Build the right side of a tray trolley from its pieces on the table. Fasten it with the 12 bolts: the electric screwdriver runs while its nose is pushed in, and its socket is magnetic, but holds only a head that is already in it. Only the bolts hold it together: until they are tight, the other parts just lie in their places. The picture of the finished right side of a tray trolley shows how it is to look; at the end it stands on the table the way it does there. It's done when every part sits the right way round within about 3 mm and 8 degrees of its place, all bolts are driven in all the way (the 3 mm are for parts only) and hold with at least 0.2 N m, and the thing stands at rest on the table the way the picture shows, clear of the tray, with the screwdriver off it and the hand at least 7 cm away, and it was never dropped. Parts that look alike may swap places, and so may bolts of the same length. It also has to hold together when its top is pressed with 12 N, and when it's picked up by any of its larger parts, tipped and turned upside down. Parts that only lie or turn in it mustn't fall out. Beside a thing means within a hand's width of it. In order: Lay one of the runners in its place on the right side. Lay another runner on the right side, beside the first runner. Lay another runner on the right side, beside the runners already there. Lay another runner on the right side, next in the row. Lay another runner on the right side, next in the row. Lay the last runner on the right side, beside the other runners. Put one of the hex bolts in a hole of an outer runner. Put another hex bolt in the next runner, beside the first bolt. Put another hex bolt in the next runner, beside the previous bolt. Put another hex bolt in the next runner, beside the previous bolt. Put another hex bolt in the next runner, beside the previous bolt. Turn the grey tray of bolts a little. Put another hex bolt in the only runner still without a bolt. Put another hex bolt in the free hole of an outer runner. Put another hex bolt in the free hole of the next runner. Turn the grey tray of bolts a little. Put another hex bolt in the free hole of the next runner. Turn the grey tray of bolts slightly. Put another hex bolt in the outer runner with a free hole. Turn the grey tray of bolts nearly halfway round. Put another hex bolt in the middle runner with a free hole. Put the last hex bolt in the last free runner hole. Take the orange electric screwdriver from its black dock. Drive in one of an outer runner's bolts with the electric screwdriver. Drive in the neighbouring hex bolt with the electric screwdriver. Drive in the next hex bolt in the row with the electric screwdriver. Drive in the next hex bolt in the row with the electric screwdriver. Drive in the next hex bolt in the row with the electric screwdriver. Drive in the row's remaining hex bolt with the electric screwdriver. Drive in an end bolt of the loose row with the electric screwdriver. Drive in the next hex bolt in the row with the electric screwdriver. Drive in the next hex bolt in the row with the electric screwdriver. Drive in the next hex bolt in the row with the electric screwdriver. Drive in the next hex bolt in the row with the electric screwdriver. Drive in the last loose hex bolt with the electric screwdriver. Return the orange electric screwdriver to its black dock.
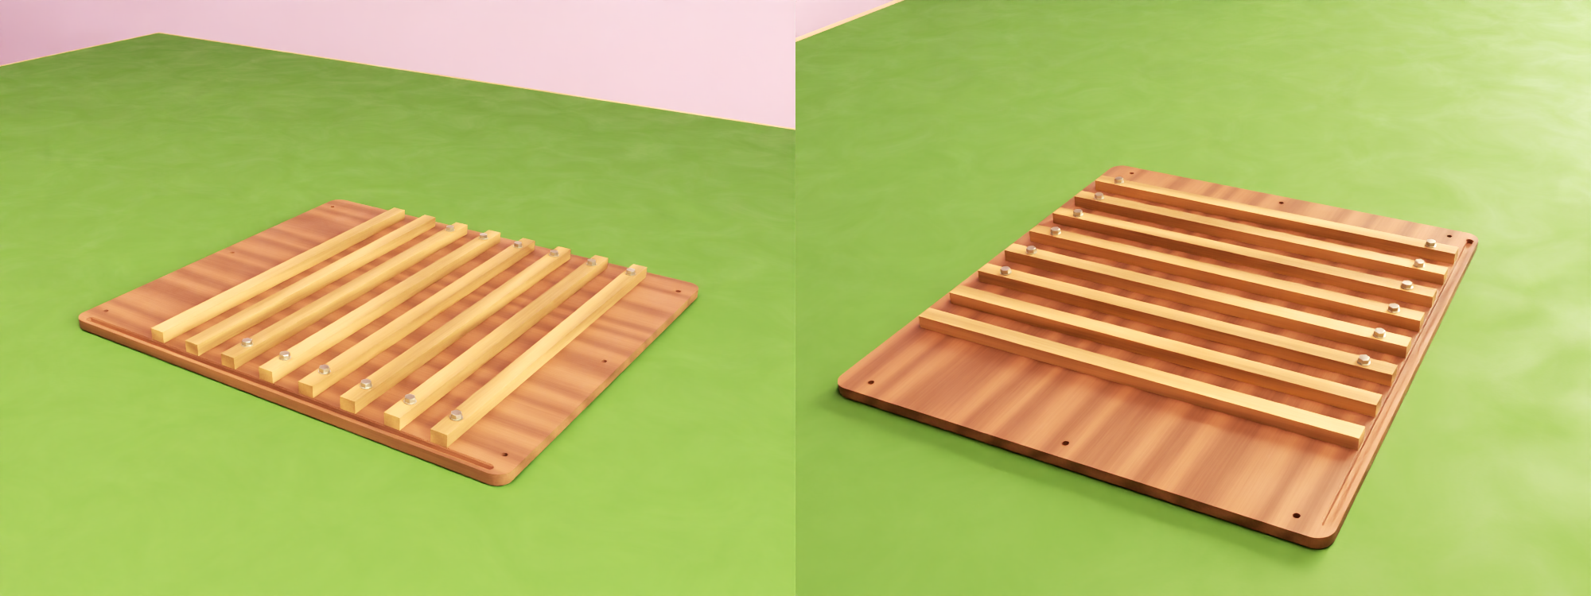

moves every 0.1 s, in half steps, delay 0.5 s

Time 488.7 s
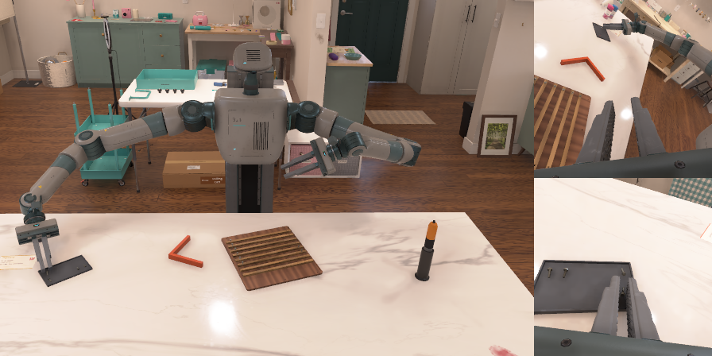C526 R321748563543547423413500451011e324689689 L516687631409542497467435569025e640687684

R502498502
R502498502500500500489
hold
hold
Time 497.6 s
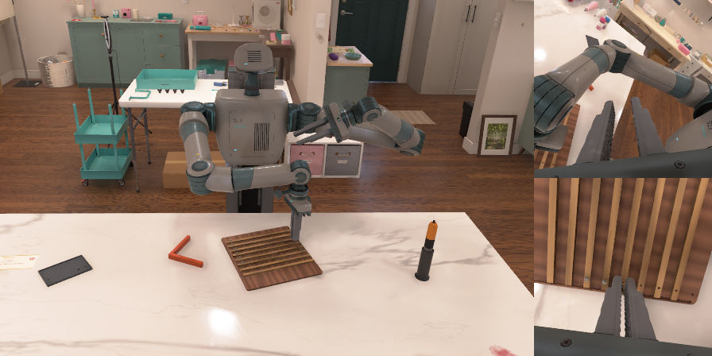C526 R528745611499600500464500593006e445686618 L526657635409542497467435569025e642674683

hold
hold
hold
hold
hold
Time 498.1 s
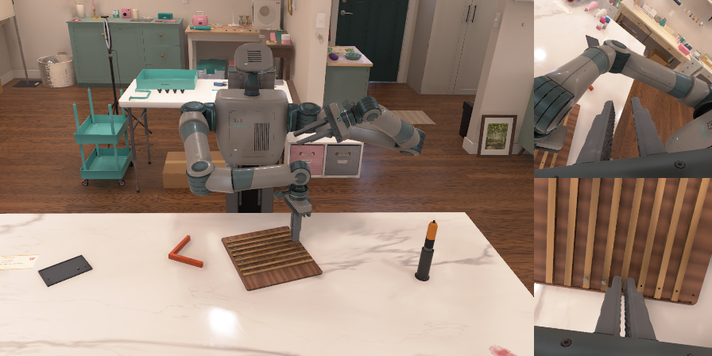C526 R528745611499600500464500593006e445686618 L526657635409542497467435569025e642674683

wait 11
R497500503
R495500503
R495502503
hold
R498500502
R498500502
hold
hold
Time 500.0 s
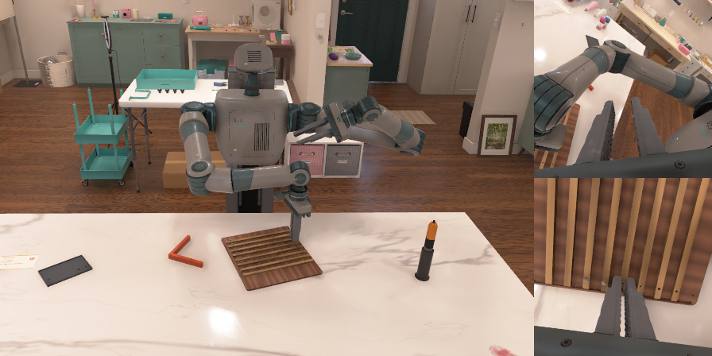C526 R528745611499600500464499593006e444687618 L526657635409542497467435569025e642674683

hold
hold
hold
hold
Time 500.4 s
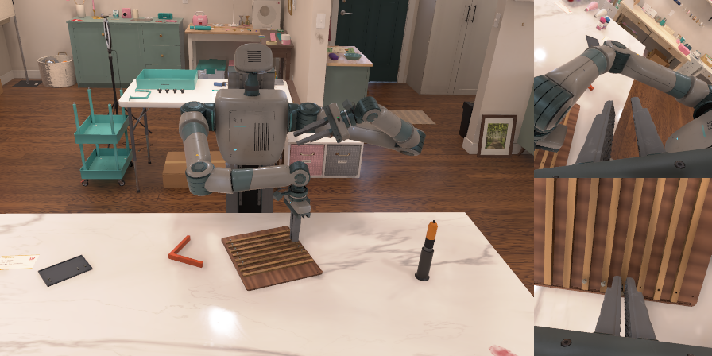C526 R528746611499600501464499593006e444687618 L526657635409542497467435569025e642674683

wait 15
R500500502
R500502500
R498504500
R498504502
R498504502
R499502504
R499502504500502498500
R498504502506502488500
R498504498511500477500
